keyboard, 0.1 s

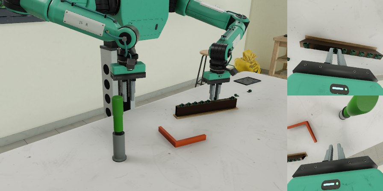R -52 330 822, 0 100 0, -94 0 -34, 15. L 323 428 1077, 0 100 1, -94 0 -33, 15. Base. Camera 500, 0 36 93, 100 0 0

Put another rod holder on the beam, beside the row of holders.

L> f1 w1 x15
